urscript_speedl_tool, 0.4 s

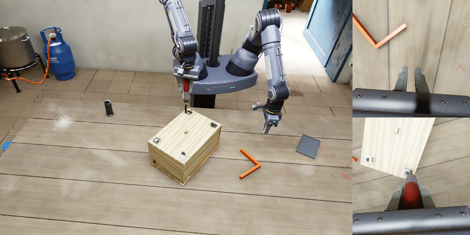R 55 725 1007, 1 100 0, -97 1 25, 31. L 448 891 899, 0 100 0, 10 0 100, 14. Base. Camera 1033, 1 67 74, 100 -1 0

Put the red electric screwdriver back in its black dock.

speedl(in_tool([-0.001, 0.018, -0.048, 0.00, 0.00, 0.00]), a=5) # right
rq_move(205) # right
speedl(in_tool([-0.001, -0.001, 0.001, 0.00, 0.00, 0.00]), a=5) # left
rq_move(222) # left
set_base([0.000, 0.000, 0.000])
